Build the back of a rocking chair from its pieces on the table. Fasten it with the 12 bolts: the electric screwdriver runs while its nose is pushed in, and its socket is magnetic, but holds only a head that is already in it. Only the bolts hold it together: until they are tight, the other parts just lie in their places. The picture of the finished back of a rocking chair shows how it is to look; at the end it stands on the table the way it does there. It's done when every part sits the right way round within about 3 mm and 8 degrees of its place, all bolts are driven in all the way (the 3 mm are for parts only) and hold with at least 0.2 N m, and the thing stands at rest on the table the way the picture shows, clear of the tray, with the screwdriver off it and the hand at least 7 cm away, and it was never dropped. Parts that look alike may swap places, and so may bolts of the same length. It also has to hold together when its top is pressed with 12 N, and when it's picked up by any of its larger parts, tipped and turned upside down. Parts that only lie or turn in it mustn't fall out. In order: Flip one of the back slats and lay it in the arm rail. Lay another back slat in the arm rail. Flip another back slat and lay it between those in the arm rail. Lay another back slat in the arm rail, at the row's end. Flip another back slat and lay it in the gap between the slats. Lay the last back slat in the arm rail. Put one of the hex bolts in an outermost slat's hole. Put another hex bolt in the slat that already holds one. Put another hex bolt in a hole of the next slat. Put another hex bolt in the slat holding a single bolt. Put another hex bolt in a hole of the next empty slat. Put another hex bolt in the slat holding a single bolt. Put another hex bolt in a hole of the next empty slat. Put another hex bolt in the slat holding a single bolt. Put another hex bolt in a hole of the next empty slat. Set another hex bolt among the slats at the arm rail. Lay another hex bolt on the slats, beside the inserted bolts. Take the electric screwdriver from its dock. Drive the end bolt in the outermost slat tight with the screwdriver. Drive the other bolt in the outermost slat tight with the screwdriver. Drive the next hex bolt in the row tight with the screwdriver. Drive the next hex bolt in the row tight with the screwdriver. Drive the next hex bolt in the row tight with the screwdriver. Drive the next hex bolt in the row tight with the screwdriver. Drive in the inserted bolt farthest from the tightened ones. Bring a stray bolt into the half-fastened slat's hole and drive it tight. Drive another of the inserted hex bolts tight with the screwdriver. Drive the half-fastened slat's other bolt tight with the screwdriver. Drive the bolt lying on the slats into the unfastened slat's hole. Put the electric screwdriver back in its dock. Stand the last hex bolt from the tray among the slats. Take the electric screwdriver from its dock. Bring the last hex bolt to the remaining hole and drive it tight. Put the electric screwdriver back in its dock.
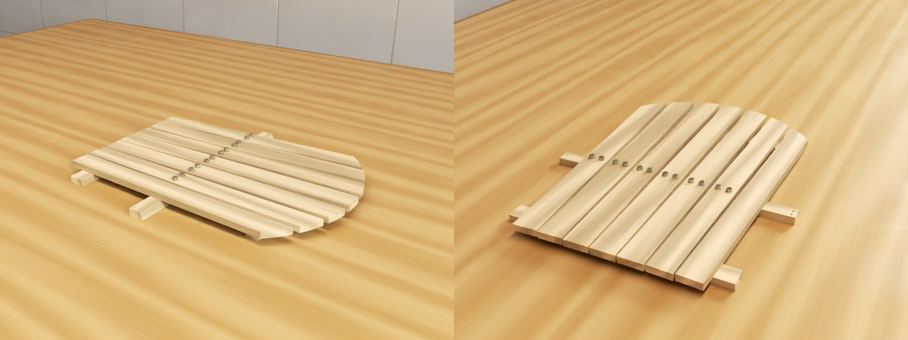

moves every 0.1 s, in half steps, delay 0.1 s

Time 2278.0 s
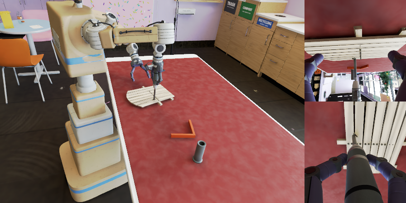C534 R515650531500600508450493586026t500481645i500524647e515560476 L491670581533571437589499546109t500563646i500438647e425588646

hold
hold
hold
hold
hold
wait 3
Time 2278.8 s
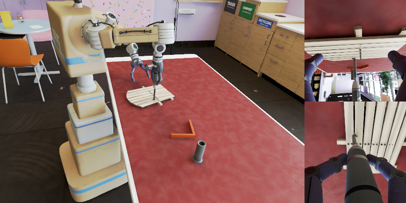C534 R515650531500600508450493586026t500481645i500524647e515560476 L491670581533571437589499546109t500563646i500438647e425588646

hold
hold
hold
hold
hold
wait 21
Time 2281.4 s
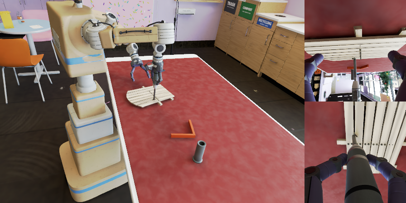C534 R515650531500600508450493586026t500481645i500524647e515560476 L491670581533571437589499546109t500563646i500438647e425588646

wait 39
R498494501
R497492503
R496490507
R491490512
R486492515
R483494516
R486498513
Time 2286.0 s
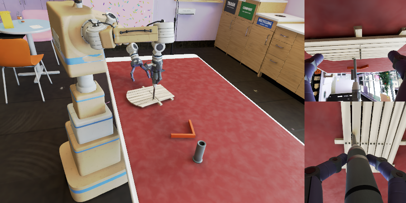C534 R514649533500600508450493586026t500481645i500524647e515560478 L491670581533571437589499546109t500563646i500438647e425588646

R491502510
R495502505
R496500501
R496498499
hold
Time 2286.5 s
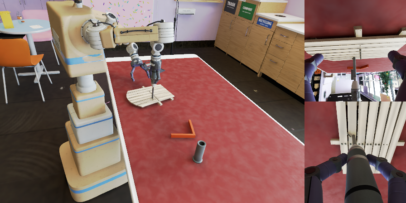C534 R512650535500600508450493586026t500481645i500524647e515561481 L491670581533571437589499546109t500563646i500438647e425588646

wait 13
R498496500
hold
R501494496
R503494495
R503494495
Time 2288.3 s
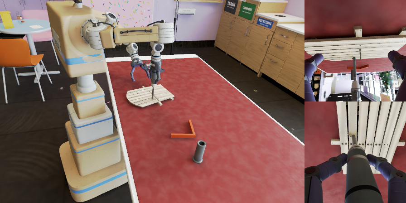C534 R513650535500600508450493586026t500481645i500524647e515561480 L491670581533571437589499546109t500563646i500438647e425588646

R503494495
R501494494
R501496494
R501496496
R500496498
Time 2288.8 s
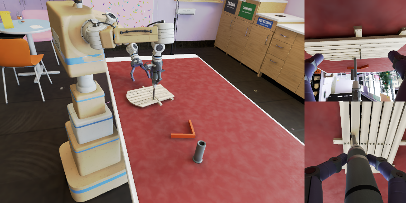C534 R514650533500600508450493586026t500481645i500524647e515561478 L491670581533571437589499546109t500563646i500438647e425588646

R500494498
hold
hold
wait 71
R497492497
R495484495
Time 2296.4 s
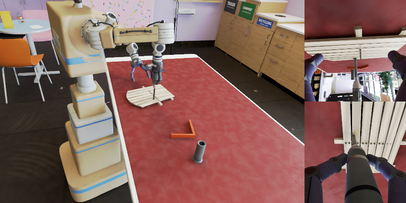C534 R515650533500600508450493586026t500481645i500524647e515561478 L491670581533571437589499546109t500563646i500438647e425588646

R494484492
R493490488e498492491
R492496490
R495496495
hold
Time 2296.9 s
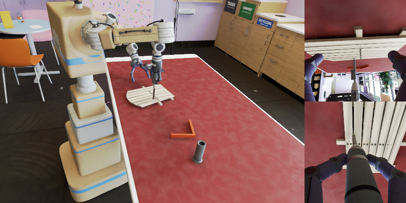C534 R514649531500600508450493586026t500481645i500524647e515559476 L491671580533571437589499546109t500563646i500438647e425589646

hold
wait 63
R496496499
R496498499
R498502501
R498502501
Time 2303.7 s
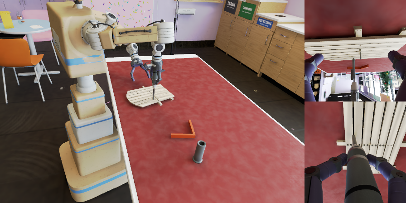C534 R514649531500600508450493586026t500481645i500524647e515560476 L491670581533571437589499546109t500563646i500438647e425589646

R498502500
R496502499
R496502499
R496502501
R498502500
